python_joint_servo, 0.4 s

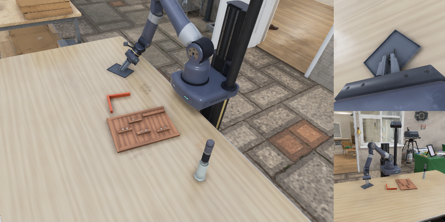R joints 74 60 98 85 39 -145, 318 -405 779, 67 -8 -74, -12 -99 0, 10. Torso joints 500. Base. Camera 844 817 1641, -44 -59 -68, -84 54 8
arm.servo_j([1.295, 1.039, 1.704, 1.490, 0.672, -2.528])
arm.gripper.move(0.010)
torso.move(0.500)
base.move(0.000, 0.000, 0.000)

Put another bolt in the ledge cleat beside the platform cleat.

arm.servo_j([1.295, 1.037, 1.705, 1.488, 0.673, -2.526])
arm.gripper.move(0.000)
